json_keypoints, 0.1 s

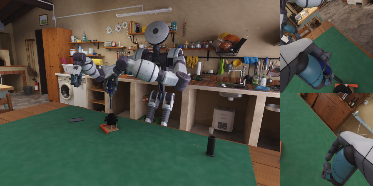R 825 -336 306, 0 0 -100, 91 42 0, 0, tips 24 46 134, 27 71 136, 8 54 93. L 714 -99 283, 1 -3 -100, 5 100 -3, 27, tips 21 -34 153, 33 -79 154, 9 -82 154. Base. Camera 1669 665 531, -86 -46 -21, -48 88 2
{"right": {"points": [825.0, -335.8, 425.7, 816.3, -340.6, 305.7, 834.5, -332.2, 305.7], "thumb": [24.3, 45.8, 133.5], "index": [27.0, 71.4, 135.7], "middle": [8.5, 54.0, 92.6]}, "left": {"points": [713.3, -96.0, 402.5, 715.3, -76.2, 281.8, 712.9, -122.7, 283.2], "thumb": [21.3, -33.6, 153.2], "index": [33.2, -79.4, 154.0], "middle": [9.3, -81.8, 153.9]}, "base": [0.0, 0.0, 0.000]}

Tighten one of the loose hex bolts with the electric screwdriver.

{"right": {"points": [824.7, -335.7, 425.7, 816.0, -340.6, 305.7, 834.2, -332.1, 305.7], "thumb": [24.2, 45.8, 133.5], "index": [27.0, 71.2, 135.6], "middle": [8.4, 54.0, 92.8]}, "left": {"points": [706.8, -98.8, 395.5, 709.0, -85.7, 275.2, 704.1, -116.4, 275.8], "thumb": [23.4, -60.9, 144.4], "index": [31.2, -68.4, 150.3], "middle": [8.1, -66.2, 147.9]}, "base": [-0.1, 0.0, 0.000]}
